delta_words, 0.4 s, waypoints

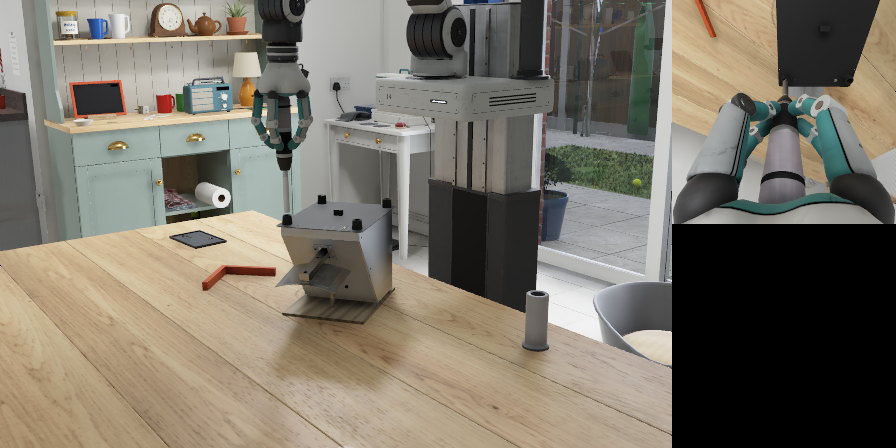R -105 219 1521, -2 100 -1, 27 -1 -96, 25, tips 0 -20 145, 20 -6 146, 12 17 146, -12 17 146, -19 -5 146. Base. Camera 571, -1 24 97, 100 2 0

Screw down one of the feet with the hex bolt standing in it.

R right 1 down 1 away 1 tipaway 0 close 15t500515492i475512483m483476481r514483487l530512477 B500500500
